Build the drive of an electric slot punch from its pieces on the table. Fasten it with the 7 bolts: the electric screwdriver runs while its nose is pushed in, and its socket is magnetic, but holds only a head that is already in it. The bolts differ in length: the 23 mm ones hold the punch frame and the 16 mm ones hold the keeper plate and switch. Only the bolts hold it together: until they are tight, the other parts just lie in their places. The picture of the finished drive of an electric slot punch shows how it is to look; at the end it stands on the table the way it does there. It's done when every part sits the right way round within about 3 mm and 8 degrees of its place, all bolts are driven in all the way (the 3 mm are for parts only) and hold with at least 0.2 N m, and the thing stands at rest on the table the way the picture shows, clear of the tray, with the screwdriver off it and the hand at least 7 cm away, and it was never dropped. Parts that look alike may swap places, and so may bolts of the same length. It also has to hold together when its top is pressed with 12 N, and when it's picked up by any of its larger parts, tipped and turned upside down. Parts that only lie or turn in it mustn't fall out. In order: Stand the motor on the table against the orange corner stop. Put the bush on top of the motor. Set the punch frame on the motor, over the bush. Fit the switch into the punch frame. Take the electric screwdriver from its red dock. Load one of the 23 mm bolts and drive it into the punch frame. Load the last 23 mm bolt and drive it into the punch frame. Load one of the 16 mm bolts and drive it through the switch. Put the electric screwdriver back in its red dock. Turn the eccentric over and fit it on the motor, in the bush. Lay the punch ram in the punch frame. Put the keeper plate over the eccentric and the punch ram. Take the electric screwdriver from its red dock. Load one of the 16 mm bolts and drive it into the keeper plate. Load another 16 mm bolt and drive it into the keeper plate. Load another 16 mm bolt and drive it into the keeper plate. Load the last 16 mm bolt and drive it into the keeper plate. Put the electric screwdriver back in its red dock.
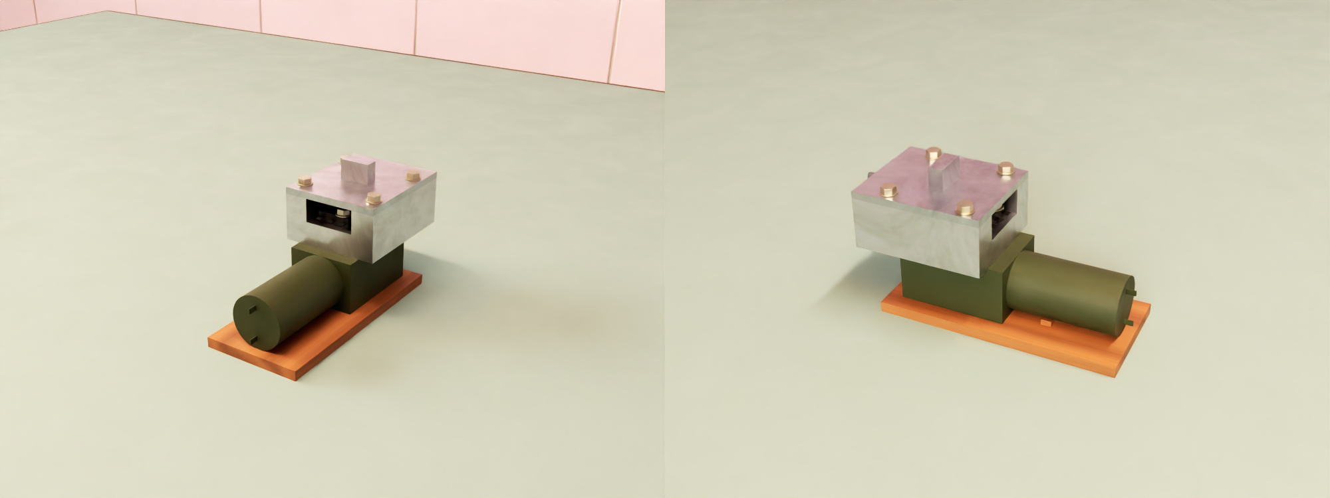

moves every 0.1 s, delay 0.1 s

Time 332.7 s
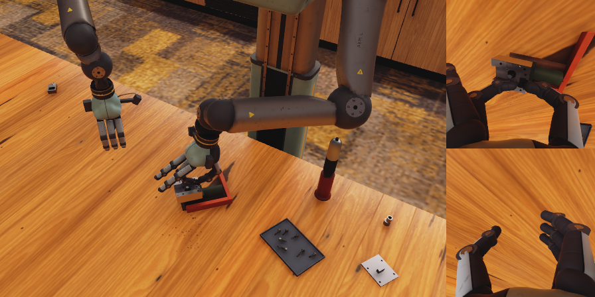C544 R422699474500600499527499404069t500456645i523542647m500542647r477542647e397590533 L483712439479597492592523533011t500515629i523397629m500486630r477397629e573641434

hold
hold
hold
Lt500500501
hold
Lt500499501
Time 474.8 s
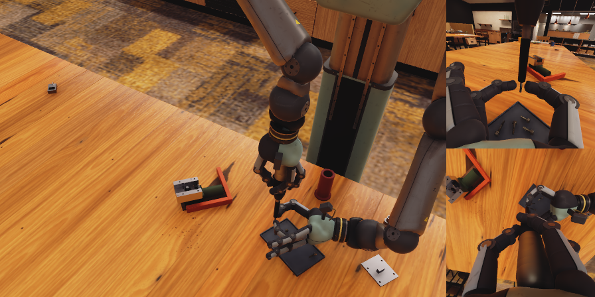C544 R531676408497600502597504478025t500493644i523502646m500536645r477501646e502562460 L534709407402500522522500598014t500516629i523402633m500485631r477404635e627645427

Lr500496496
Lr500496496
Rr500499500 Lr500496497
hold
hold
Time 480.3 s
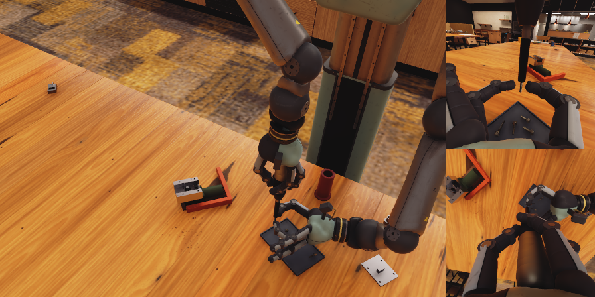C544 R531676408497600502597504478025t500493644i523502646m500536645r477501646e502562460 L534709407402500522522500598015t500517629i523398629m500484631r477398629e627645427

hold
hold
hold
hold
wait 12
Rt500519489
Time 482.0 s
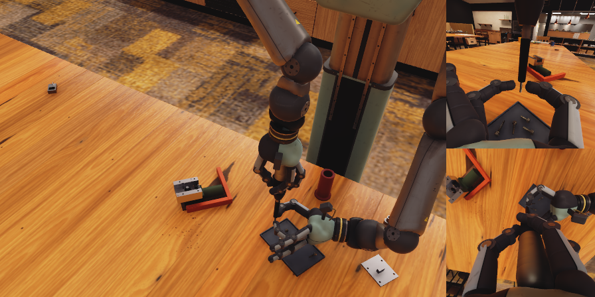C544 R531676408497600502597504478025t500493644i523502646m500536645r477501646e502562460 L534709407402500522522500598015t500517629i523398629m500484631r477398629e627645427

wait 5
R500497501 L501498502
R500496501 L504498501
R500493502 L509498500
R499490503 L513498499499501500500
R494488505 L519498498496503500500
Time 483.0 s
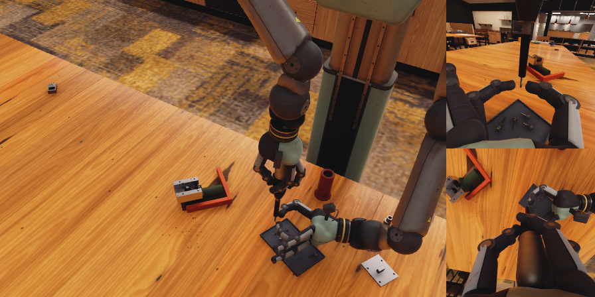C544 R531674408497600502597504478025t500493644i523502646m500536645r477501646e501561461 L537709406403500523523500597015t500517629i523398629m500484631r477398629e629645427

R488488508 L524498497492505500500
R480491513 L529500496487508499500
R471495517 L530500496482511499500
R464497520 L530500496479513500500
R460498523e475493520 L529501496477514500500
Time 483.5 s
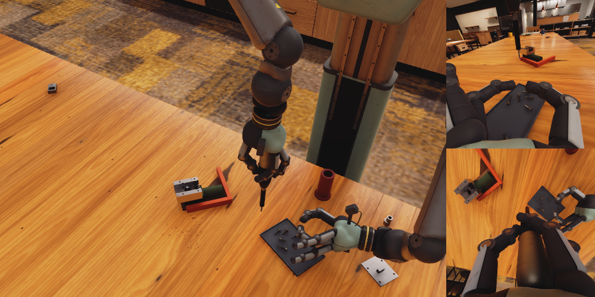C544 R518670414497600502597504478025t500493644i523502646m500536645r477501646e490557468 L553711403408509537538526589015t500517629i523398629m500484631r477398629e638640419

R458499524 L528501496476515500500
R459500523 L527500497476516501500
R460501523e473507525 L523500497477517501500
R459502524501500501500 L518500497477517502500
R459502523e477509527 L511501497477517502500
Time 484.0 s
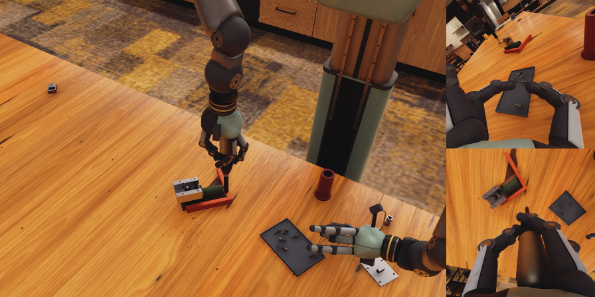C544 R496672427496600503597504478025t500493644i523502646m500536645r477501646e476557482 L566712401421528555559560554015t500517629i523398629m500484631r477398629e643630409

R459500523 L508502499477517502500e500486486
R461501522e480508527 L504500499478518503500
R465502519e482513525 L501499499478518503500
R469506519 L499501500478519503500
R477504513 L499501499479519503500
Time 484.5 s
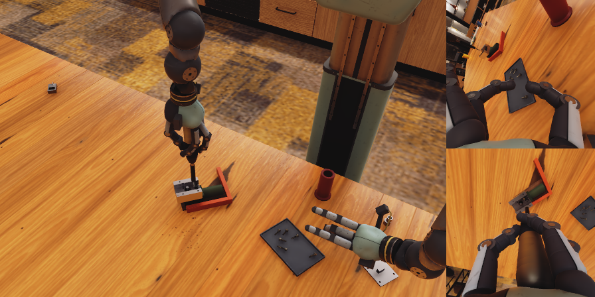C544 R475674437496600503597505478025t500493644i523502646m500536645r477501646e465562497 L569714400439550562565576503015t500517629i523398629m500484631r477398629e643622402

R486503508 L500501499479519503500
R494502504 L500501498480519503500
R499501502 L500501498480520502500t500501500
L499501499481521502500
R500498501 L499501500481521503500
